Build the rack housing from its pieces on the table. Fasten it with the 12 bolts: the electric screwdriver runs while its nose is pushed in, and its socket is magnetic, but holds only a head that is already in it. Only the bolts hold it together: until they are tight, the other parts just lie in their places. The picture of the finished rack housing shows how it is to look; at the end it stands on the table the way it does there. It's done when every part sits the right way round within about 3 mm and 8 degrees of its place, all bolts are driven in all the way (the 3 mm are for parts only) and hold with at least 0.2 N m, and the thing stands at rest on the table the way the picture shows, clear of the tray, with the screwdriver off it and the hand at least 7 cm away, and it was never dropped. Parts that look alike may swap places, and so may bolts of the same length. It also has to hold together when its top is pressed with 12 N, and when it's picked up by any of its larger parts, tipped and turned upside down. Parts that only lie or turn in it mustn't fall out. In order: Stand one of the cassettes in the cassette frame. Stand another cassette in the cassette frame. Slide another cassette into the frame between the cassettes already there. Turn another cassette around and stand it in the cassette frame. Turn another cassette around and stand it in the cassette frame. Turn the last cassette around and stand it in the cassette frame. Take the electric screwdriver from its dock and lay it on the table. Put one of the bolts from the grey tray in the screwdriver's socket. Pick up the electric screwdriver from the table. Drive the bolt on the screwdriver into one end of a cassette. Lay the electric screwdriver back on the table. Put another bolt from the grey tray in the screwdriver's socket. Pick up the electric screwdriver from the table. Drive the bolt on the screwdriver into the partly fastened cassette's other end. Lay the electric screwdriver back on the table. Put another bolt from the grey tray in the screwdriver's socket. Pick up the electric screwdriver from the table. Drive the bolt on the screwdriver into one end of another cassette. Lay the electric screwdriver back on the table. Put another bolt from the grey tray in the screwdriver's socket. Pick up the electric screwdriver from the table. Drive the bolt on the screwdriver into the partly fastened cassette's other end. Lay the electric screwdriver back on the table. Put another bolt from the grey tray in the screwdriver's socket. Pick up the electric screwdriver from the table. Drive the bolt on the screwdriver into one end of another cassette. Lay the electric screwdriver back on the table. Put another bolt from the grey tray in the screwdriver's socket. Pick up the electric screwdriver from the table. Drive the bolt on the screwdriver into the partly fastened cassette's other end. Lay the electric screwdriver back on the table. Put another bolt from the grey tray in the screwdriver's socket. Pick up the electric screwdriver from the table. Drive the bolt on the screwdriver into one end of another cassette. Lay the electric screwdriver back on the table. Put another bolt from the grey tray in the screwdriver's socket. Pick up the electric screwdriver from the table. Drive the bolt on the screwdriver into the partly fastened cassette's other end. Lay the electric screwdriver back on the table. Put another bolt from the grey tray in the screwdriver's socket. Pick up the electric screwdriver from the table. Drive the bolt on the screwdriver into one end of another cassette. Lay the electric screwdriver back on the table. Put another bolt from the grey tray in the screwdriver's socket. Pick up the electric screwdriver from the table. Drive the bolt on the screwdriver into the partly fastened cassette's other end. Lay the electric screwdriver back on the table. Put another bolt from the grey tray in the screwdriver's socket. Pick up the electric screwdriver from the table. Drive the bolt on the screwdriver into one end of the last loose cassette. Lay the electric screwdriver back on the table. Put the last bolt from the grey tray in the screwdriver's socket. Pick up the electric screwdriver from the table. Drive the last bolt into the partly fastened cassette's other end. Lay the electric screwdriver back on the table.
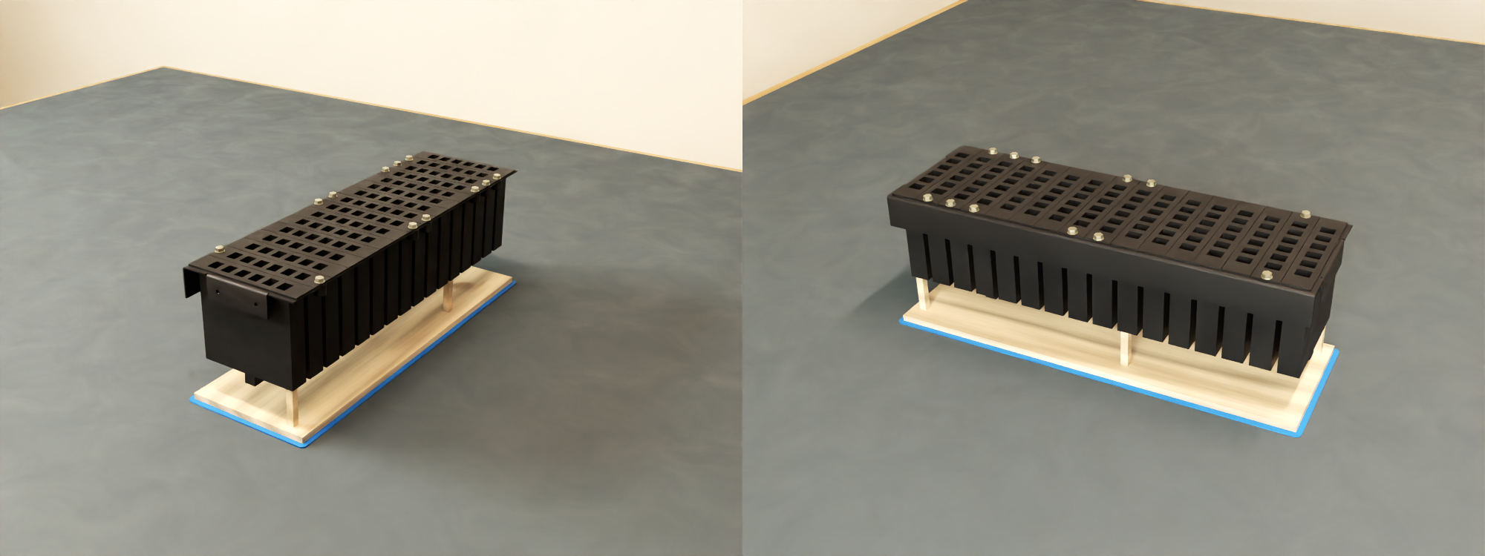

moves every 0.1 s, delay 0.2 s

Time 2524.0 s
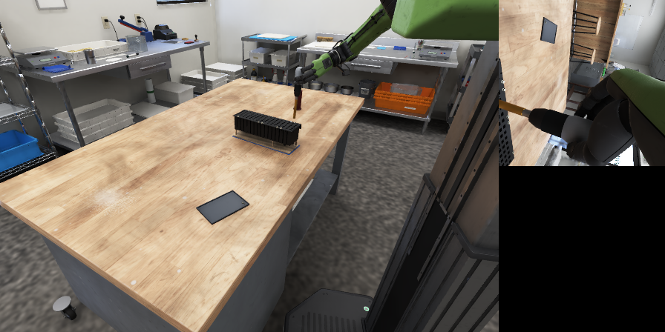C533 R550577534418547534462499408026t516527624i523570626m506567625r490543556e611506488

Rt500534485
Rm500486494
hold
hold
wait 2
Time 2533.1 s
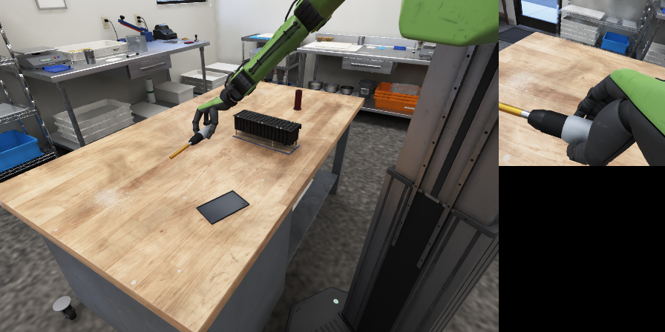C533 R459606468478591465413497549027t515526624i523569626m507567625r490543556e545513476

hold
R500499500
hold
hold
hold
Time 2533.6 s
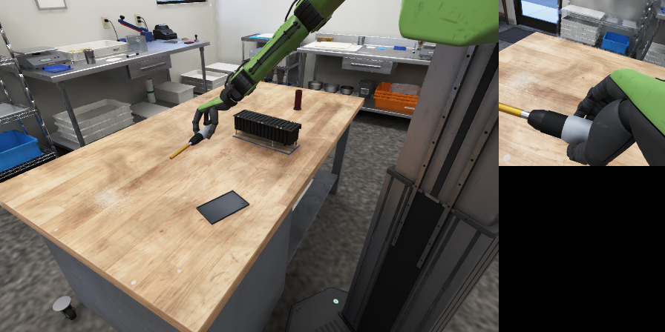C533 R459606468478591466413497549027t515526624i523569626m507567625r490543556e545513476

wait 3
R500501500
R500506500e500507500
R500514499e500515501
R500522499e499523501
R499526500e499527501
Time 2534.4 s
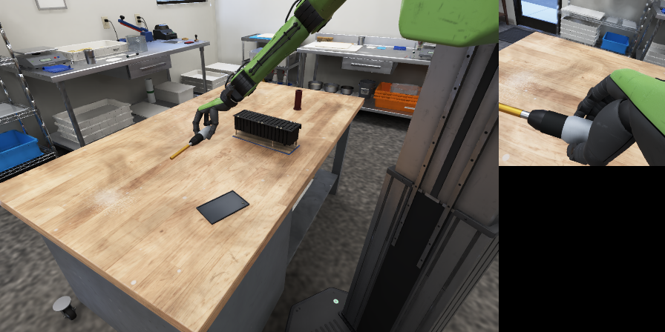C533 R459607468477591466413497549027t515526624i523569626m507567625r490543556e546515476

R499528500e499529501
R499527499e498528502
R499524500e497524504
R499519500e496517505
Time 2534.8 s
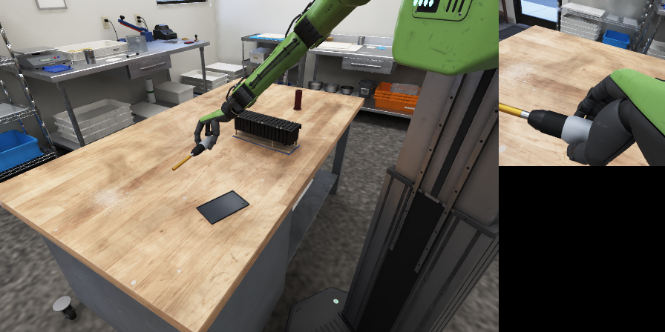C533 R459618468477591466413496549027t515526624i523569626m507567625r490543556e546526475

R499511500e496509505
hold
hold
Rm499493498
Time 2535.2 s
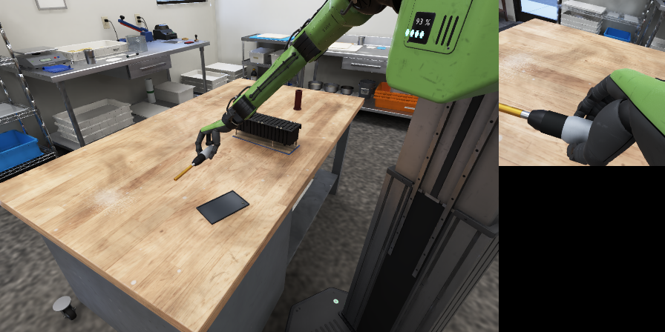C533 R459626468477591466413497549027t515526624i523569626m507567625r490543556e546534476

hold
hold
R500499500
hold
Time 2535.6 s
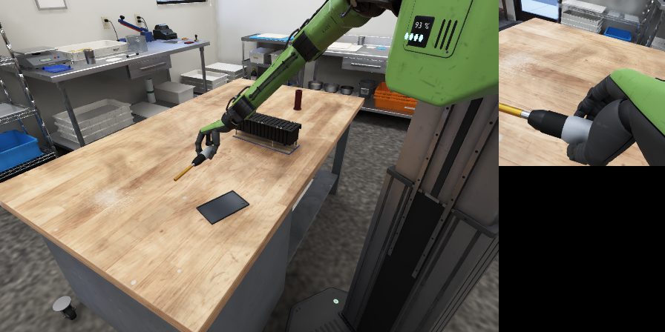C533 R459626468477591466413497549027t515526624i523569626m506567626r490543556e546534476

R501507501500500501500
R502521505501500503500
R503527504501501504500
R502523500500500503500
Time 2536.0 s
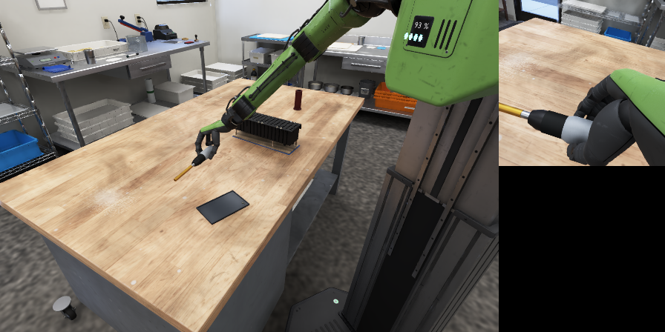C533 R459627468477591466413496549027t515526624i523569626m506567626r490543556e546535475

R501516498500500502500
R500510499
R500509500500501501500
R500510500
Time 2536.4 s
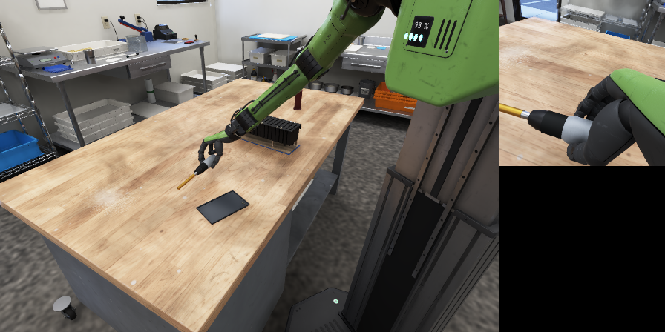C533 R460637469473590466413492549027t515526624i523569626m506567626r490543556e548547468

R500512500501500501500
R499511499501500502500
R500510499
R500509499
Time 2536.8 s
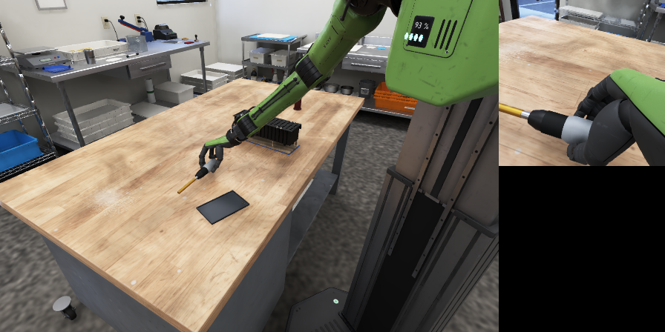C533 R460642469471590467414490549027t515526624i523569626m506567626r490543556e548552464

R501507499
R501505500500501500500t502521494
R500502501
hold
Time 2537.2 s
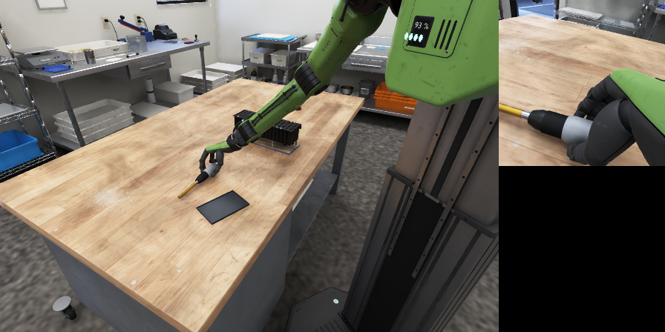C533 R460646469470590468414489550027t515526624i523569626m506567626r490543556e547556460

hold
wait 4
R500500499t501516496i500491498m500495498
Rt500505499i500497499m500498499
R500499499t500499500i500501500m500501500
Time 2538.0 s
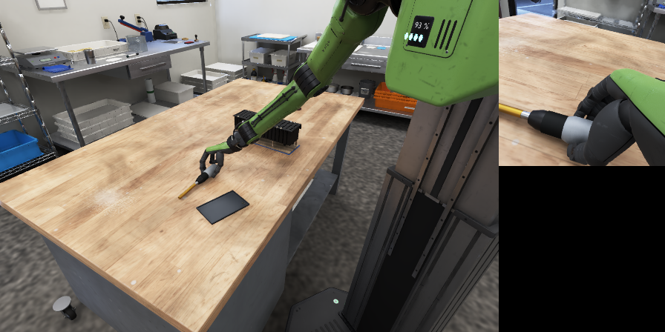C533 R460647469470590468414489550027t515526624i523569626m506567626r490543556e547556459

Rt500498500i499502500m500502500
Rt500497500i499503500m500503500
Rt501497500i500504500m500504500
Ri500503500
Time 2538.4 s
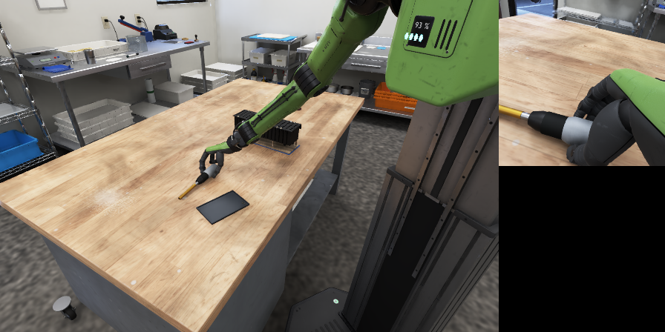C533 R460647469470590468414489550032t514524624i523571626m506569626r490543556e546556459

R500500500
Rt500496500i500503500m500504500r500499502
R500499500t500497500i500502500
R500498500t500497500r500498508
R500497500500499500500t500496500i501502499m500503499r500499506
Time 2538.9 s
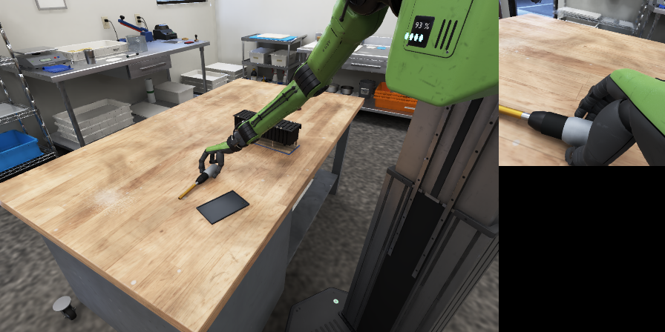C533 R460647469470590468414489550039t515521624i523575626m506573626r490543556e547556459

R500496500r500499506
R500494500t500496500i501504500m500504500r500499503
R500491500500500499500i500503500r500499503
R500486501499500498500
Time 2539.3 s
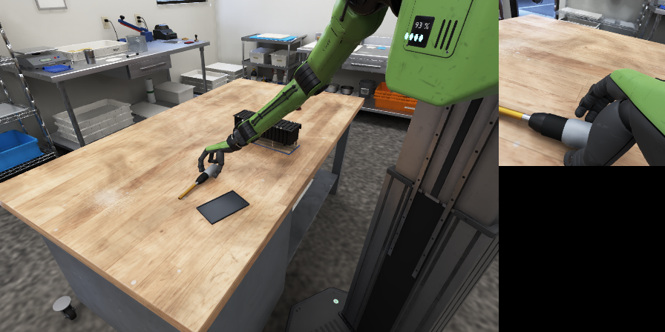C533 R460646469470590468414489550047t515516624i524578625m506578625r490541563e547555460

R500482501
R501479500499500498500
R501479499499500497500
R501487499
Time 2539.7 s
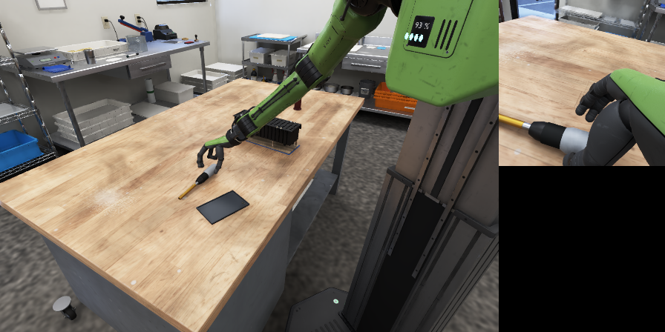C533 R460640469472590467414491550052t515514624i524580625m506580626r490540566e548550465

hold
hold
hold
hold
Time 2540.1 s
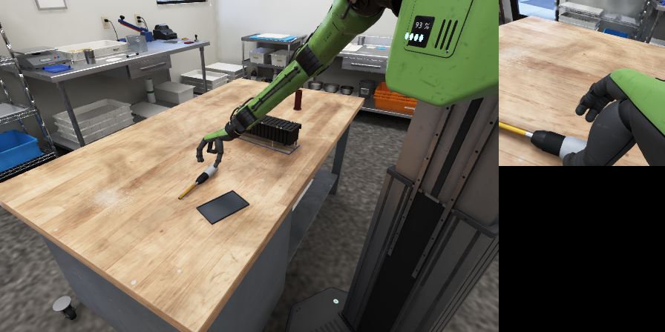C533 R461635469474591466413494550052t515514624i524580625m506580626r490540566e548544470

R500499500
hold
hold
R500500499
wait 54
Rt500497500i499504501m500495498
Rt501489501i497512501m499479488
Rt501481500i495520500m499467469
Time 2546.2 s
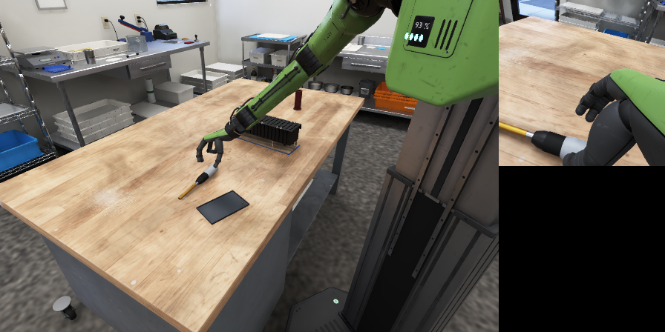C533 R461634469474590466413494550052t515514624i524580625m506580626r490540566e548544470

Rt500479498i494519498m500471460
Rt500485498i494512497m501485467
hold
Rm501498493
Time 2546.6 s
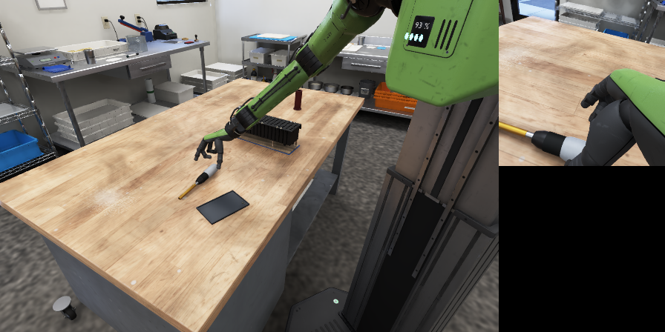C533 R461634469474590466413494550063t515496625i519601626m505547595r490540566e548544470

Rm500500495
Rm500501496
hold
hold
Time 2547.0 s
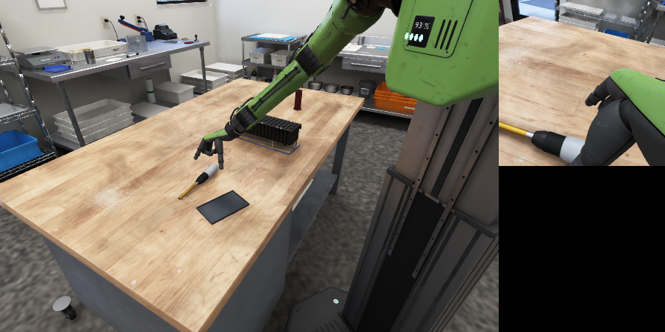C533 R461634469474590466413494550070t515488623i515604624m506542577r490540566e548544470

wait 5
Rt500501501i500498501
R506499503502496499500t500509501i500490501
R513499508504489499500t500513501i500488501
R523498514506482499500t500514501i500488497
R531496520507476499500i500488489
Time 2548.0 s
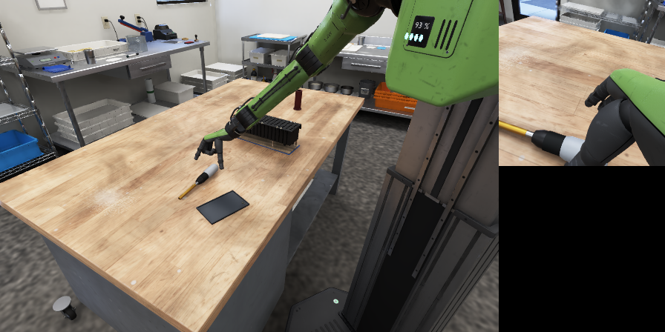C533 R462634469475591467412494548067t515490623i515600625m506544574r490540566e549543471

R536495522508473499500i501487483
R538493522508472499500t500500497i501490486
R541492521507472500500t500505493i501490493
R543491521507472501500t501511485i501490499
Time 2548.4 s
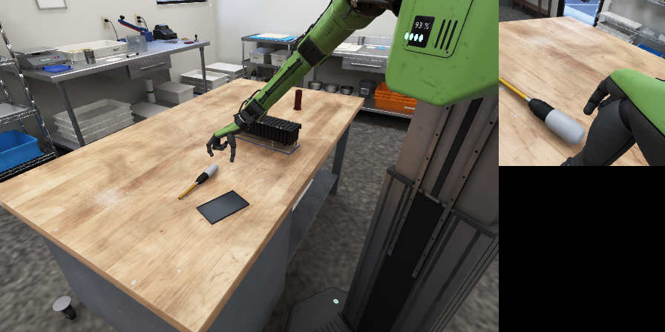C533 R474633477487595470402492516043t515504625i515581615m506544574r490540566e550536475

R544489521506472502500t501510484i502488500
R544486521506473503500t500509489i501489500
R540486519505476503500t501509495i501494500
R535486515504479503500t501510499i500496500
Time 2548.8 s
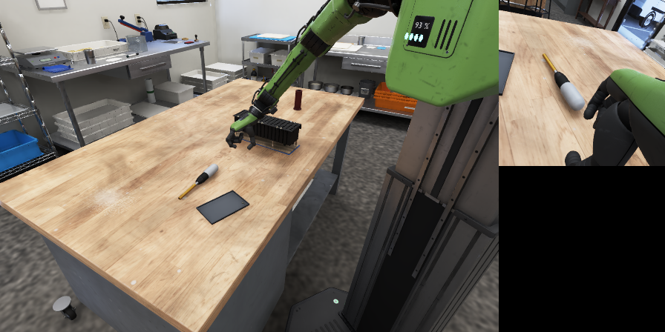C533 R493630487496597478404490473026t516515611i517568608m506544574r490540566e552530479

R527488510502484503500t501510499
R518492506501489502500t501510500
R510496503501494501500t500499499i501498499r500500499
Rt500499499i501496498m500500497r500500497
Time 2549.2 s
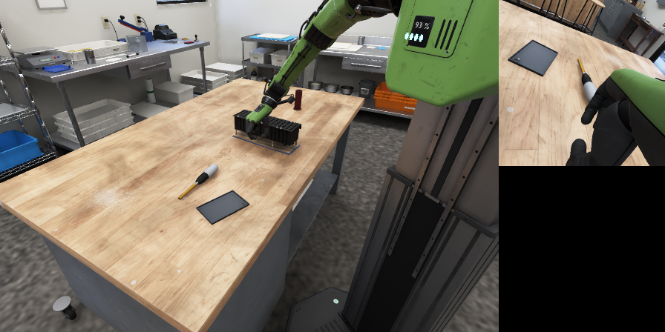C533 R508624494497599483418488445012t517526607i518561608m506544574r490540566e554526480

Rt500501498i501495497
Rt500503499m500500497r500500497
Rt500503499m500500497r500500497
Rt500502500i500499500m500500497 B500500502
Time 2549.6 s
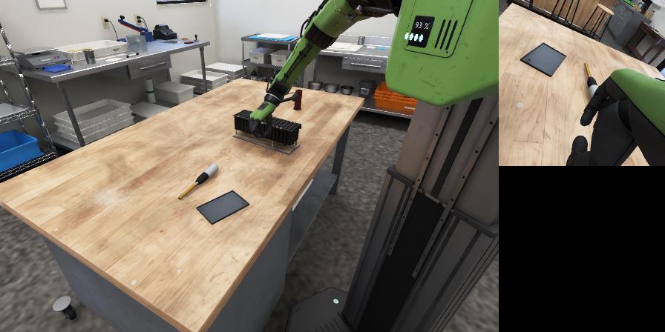C533 R510623495497599484421488440007t517528606i519558606m506544572r490540564e555525480

R497500497500499500500m500500497r500501497 B500500510
R491499492500498500500t500498502i499505503m500500503r500500502 B500500523
R482498486500496500500t500501501m500500503r500500506 B500500537
R478497481501495500500 B500500549
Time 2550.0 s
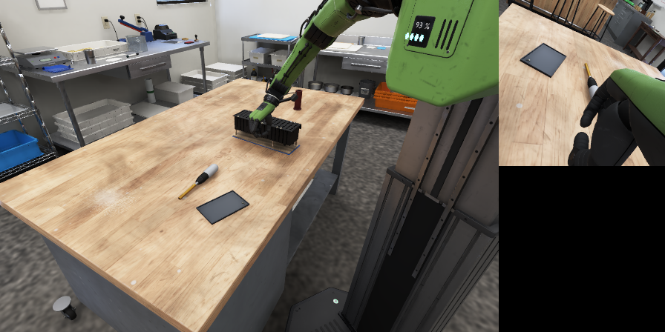C533 R509623493497599484422488439003t517532605i519555605m506544568r490540560e553525480

R479496479501495500500m500500502 B500500559
R483496480501496501500m500500502 B500500567
R487496483501497501500m500500502 B500500572
R491497486501497501500m500500502 B500500575
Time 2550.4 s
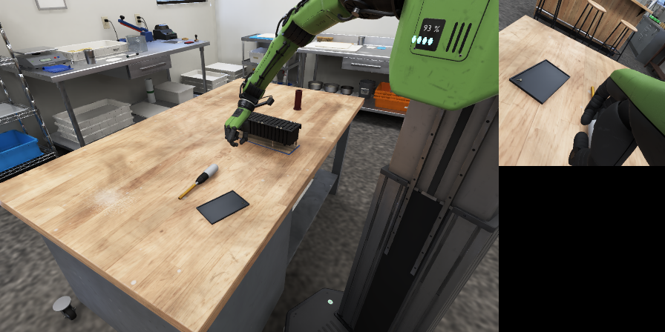C533 R485622473501599484436488424004t517533606i518560608m506543572r490540566e533522474

R495498490 B500500576
R498499495500499500500 B500500573
R500500501 B500500568
R503501507499501500500 B500500561
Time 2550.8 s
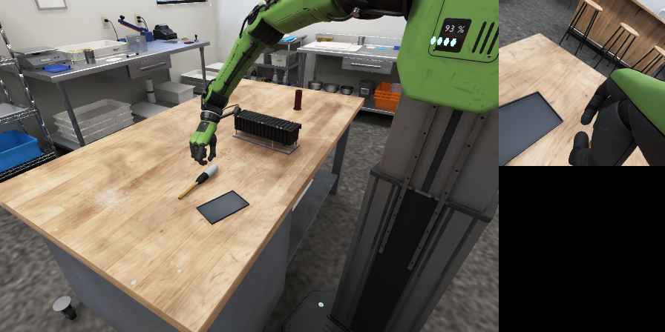C533 R462621440503599486458489410004t517533606i518561608m506543574r490540566e509520458

R505502512499502500500 B500500552
R506502517500503499500 B500500540
R506503522500504499500 B500500528
R507503527499505499500 B500500514
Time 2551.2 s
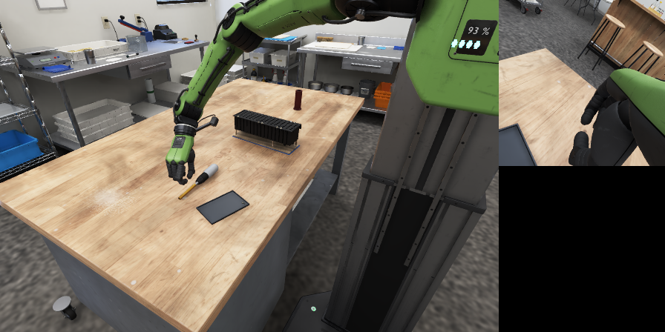C533 R452622417506599486474488404004t517533606i518561608m506543574r490540566e495521441

R507503529499505499500 B497500504
R507503526500504500500 B489500499
R506502518500503500500 B479500499
R505501511 B468500500
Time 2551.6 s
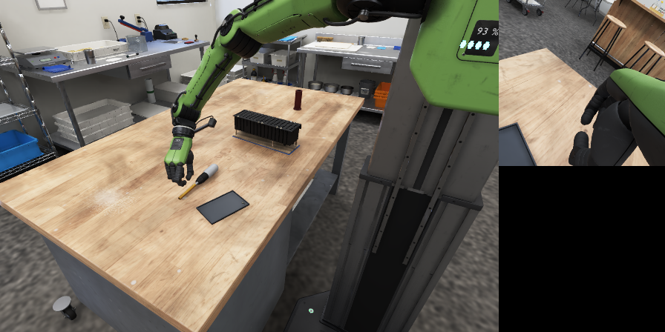C533 R452623420507599486473488405004t517533606i518561608m506543574r490540566e496524438

R503500506 B458500500
B450500500
B444500500
B438500501
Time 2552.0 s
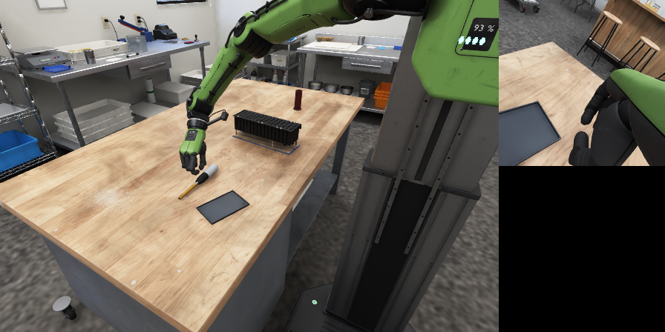C533 R460624436507599486470488405004t517533606i518561608m506543574r490540566e504525451

R500500500 B434500501
B432500501
B433500501
B435500501
